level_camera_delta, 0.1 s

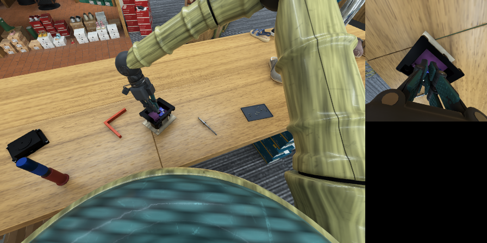R -140 541 473, 24 97 -6, 24 0 97, 6. Base. Camera 652, 0 81 59, 100 0 0

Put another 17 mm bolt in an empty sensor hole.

R502510498500500500497 B500500500
